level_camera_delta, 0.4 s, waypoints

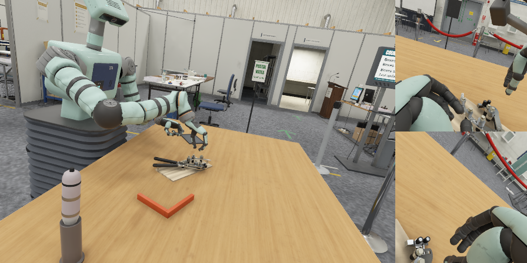R 48 337 855, 5 100 2, 88 -3 -47, 14, tips 13 26 104, 20 53 105, 5 53 105. L -54 343 963, 27 50 -82, -95 0 -31, 4, tips 15 -27 90, 15 -52 91, 5 -36 62. Base. Camera 449, 4 30 95, 99 -14 0

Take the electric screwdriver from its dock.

R497475489497468505499t500500500i500500500m501499500 L500500500500500500499t500500500i500500500m500500499 B500500500
